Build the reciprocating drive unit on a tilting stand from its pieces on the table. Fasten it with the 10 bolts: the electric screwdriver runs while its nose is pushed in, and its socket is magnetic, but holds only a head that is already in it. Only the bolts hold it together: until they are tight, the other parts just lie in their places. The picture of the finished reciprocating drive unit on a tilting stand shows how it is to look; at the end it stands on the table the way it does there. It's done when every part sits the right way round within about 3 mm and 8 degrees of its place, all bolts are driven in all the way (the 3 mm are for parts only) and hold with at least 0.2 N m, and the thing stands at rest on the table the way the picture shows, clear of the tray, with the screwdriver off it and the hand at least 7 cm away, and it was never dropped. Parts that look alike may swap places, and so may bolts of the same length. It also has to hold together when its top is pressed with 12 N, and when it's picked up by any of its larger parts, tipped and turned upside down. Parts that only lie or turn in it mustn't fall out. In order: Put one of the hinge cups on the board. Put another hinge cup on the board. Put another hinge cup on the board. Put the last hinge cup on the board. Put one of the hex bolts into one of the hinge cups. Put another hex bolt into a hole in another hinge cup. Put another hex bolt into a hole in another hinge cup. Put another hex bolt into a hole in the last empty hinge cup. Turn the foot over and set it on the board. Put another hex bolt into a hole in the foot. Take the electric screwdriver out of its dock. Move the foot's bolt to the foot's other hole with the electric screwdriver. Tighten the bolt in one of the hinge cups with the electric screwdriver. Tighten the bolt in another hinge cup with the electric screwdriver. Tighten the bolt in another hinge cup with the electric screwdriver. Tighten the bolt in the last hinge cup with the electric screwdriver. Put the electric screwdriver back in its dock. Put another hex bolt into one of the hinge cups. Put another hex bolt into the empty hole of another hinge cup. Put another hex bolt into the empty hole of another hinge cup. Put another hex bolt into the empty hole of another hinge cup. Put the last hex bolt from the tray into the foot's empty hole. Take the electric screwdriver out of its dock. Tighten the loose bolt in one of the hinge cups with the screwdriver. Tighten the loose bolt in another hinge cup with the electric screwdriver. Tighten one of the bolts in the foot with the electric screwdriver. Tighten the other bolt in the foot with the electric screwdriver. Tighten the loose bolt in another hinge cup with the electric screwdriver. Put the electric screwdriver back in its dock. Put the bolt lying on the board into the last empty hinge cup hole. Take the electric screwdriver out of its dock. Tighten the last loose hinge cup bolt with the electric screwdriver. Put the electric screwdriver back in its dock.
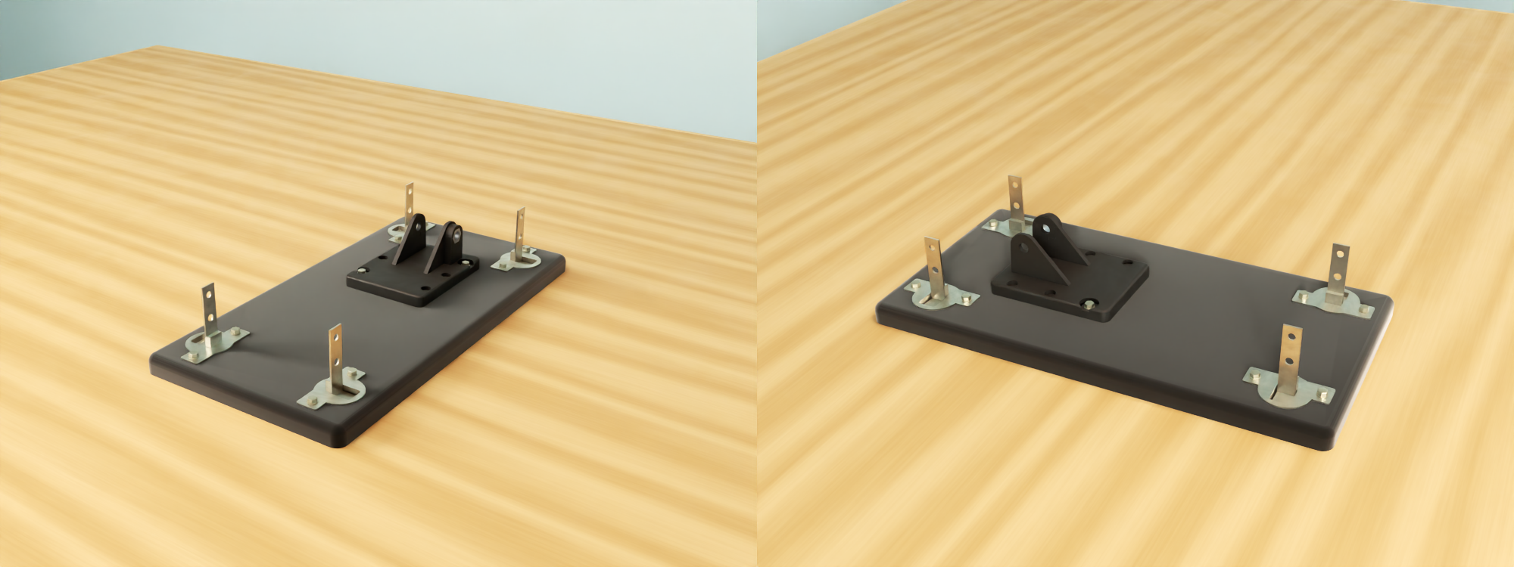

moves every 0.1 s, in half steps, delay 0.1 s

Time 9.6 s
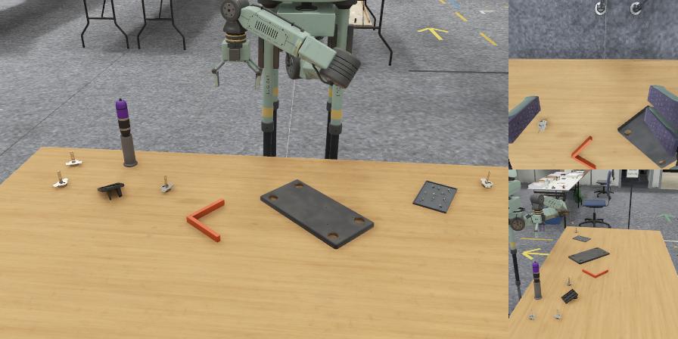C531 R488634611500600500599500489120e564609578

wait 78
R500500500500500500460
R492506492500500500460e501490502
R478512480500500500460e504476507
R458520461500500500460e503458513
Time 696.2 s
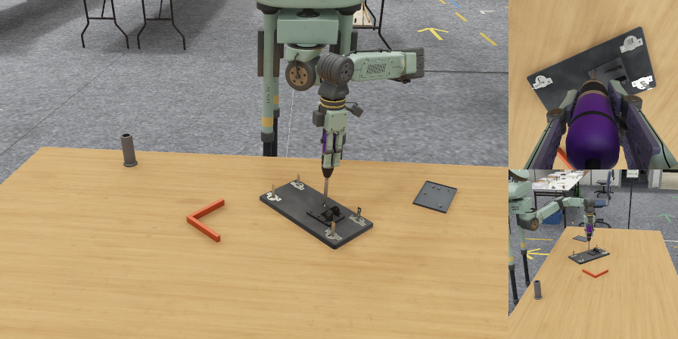C531 R551654527500600500527500404035e616609589

hold
hold
hold
hold
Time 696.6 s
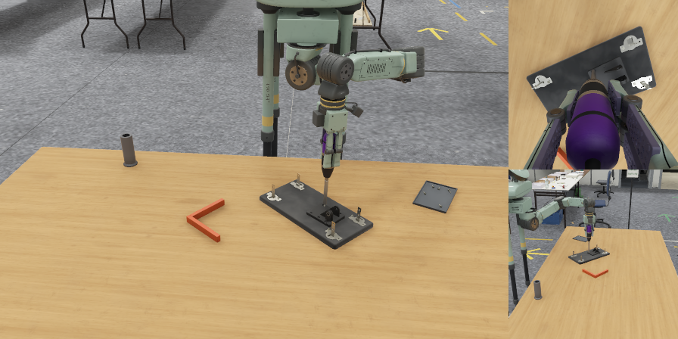C531 R551654527500600500527500404035e616609589

R500502500
R502500500
R502498500
hold
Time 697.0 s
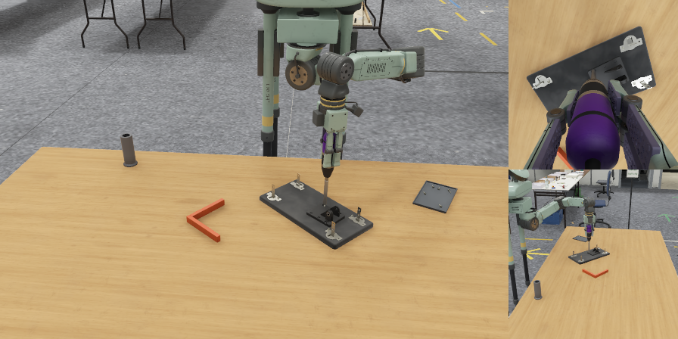C531 R552654527499600500527500404035e616609589

R500500500
hold
hold
hold
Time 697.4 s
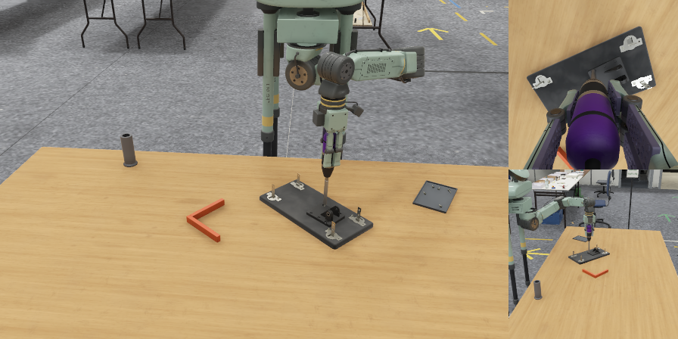C531 R551654527500600500527500404035e616609589

hold
hold
hold
hold
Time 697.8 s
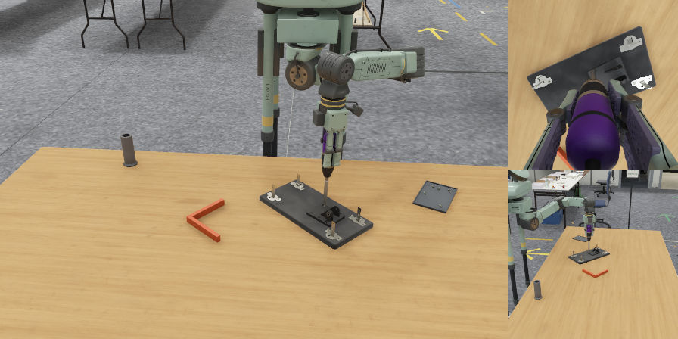C531 R552654527500600500527500404035e616609589

hold
hold
hold
hold
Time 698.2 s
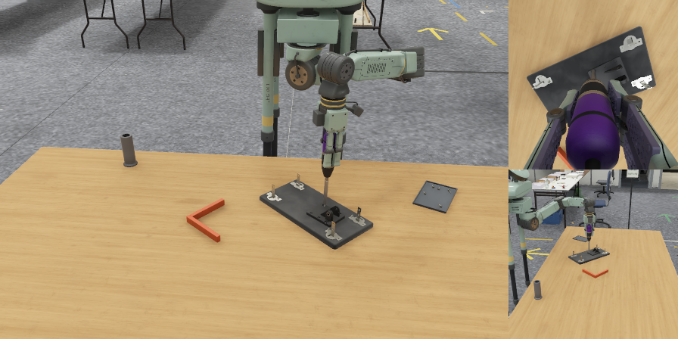C531 R552654527500600500527500404035e616609589

hold
hold
hold
hold
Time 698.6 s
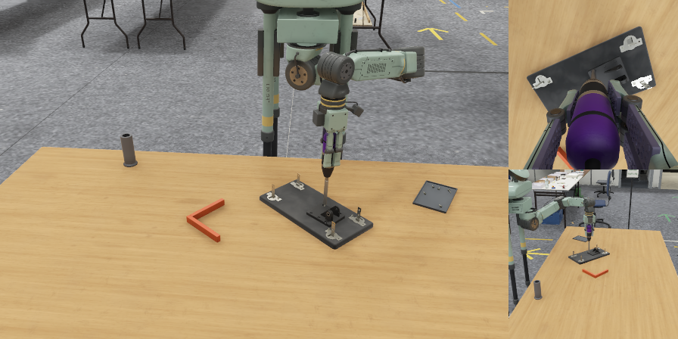C531 R552654527500600500527500404035e616609589

hold
hold
hold
hold
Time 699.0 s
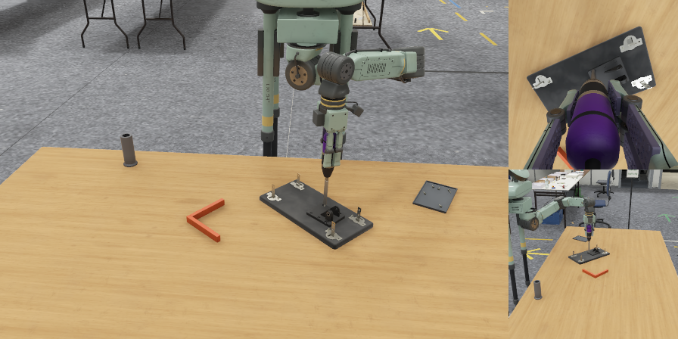C531 R552654527500600500527500404035e616609589

hold
hold
hold
hold
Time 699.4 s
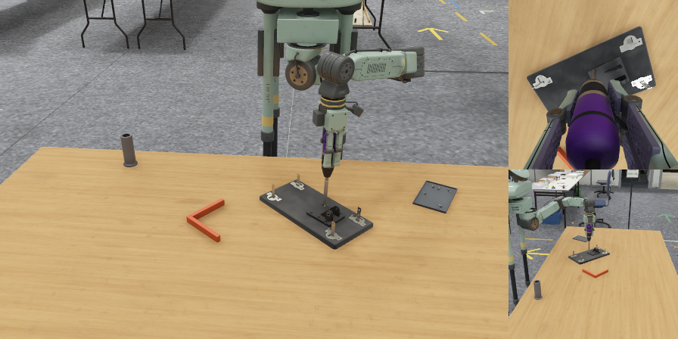C531 R552654527500600500527500404035e616609589

hold
hold
hold
hold
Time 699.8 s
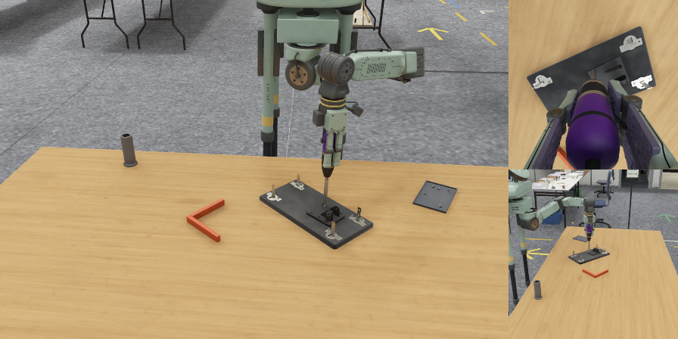C531 R552654527500600500527500404035e616609589

hold
hold
hold
hold
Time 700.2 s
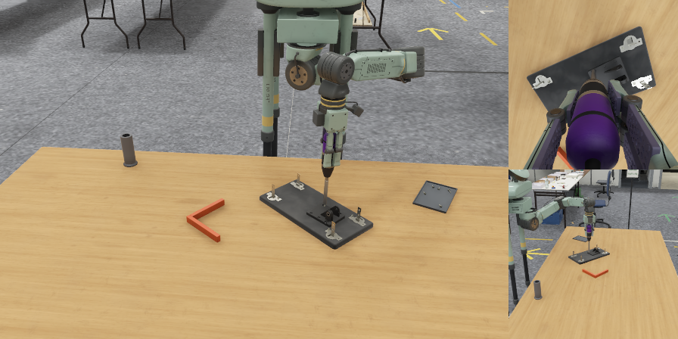C531 R552654527500600500527500404035e616609589

hold
hold
hold
hold
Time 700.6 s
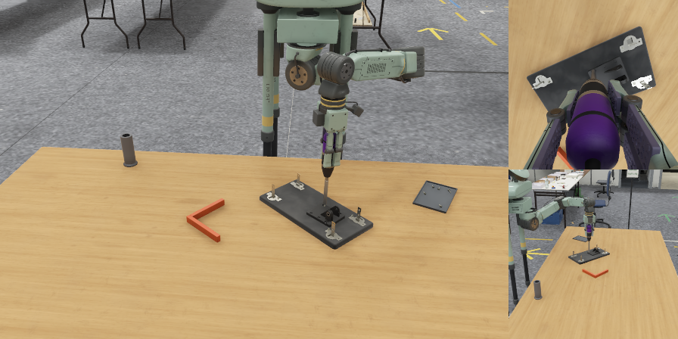C531 R552654527500600500527500404035e616609589

hold
hold
hold
hold
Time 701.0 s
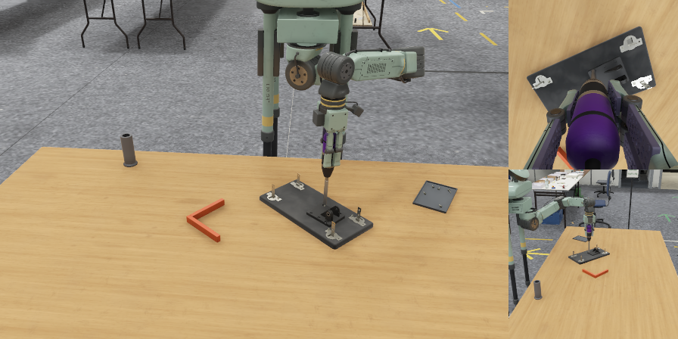C531 R552654527500600500527500404035e616609589

hold
R500498502
R501494502
R502488500
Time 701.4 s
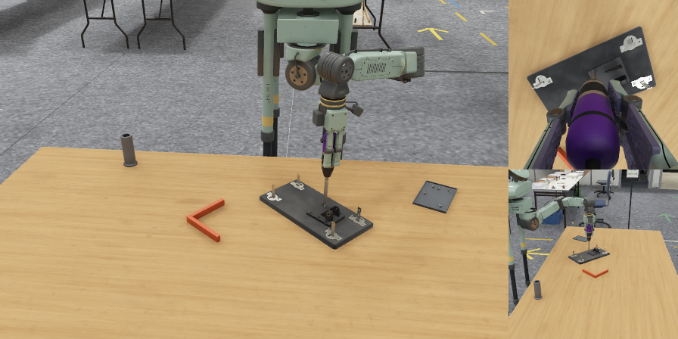C531 R552653527500600500527500404035e616609589

R500480500
R498468500
R498456500
R499448496500502500500e488474499
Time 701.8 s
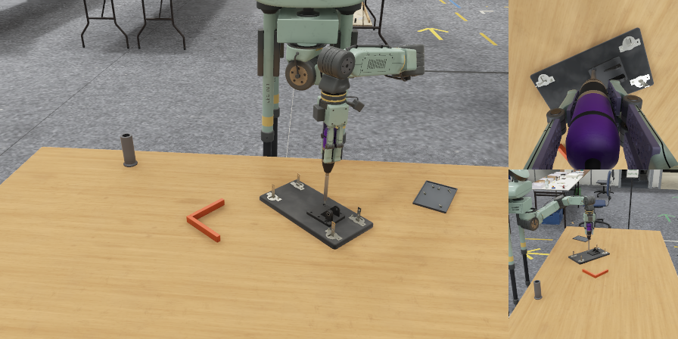C531 R552648527500600500527500404035e615606589

R500448490500508500500
R498458475500518500500
R495474464500528500500
R494486451500534498500e471500466
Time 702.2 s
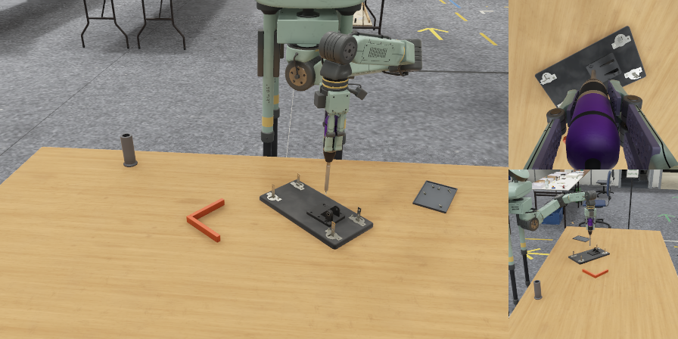C531 R551639523499600501515501401035e611604585

R493492447499538498500
R491492444498540500500
R493496447500540500500
R495506455500532500500e474506473
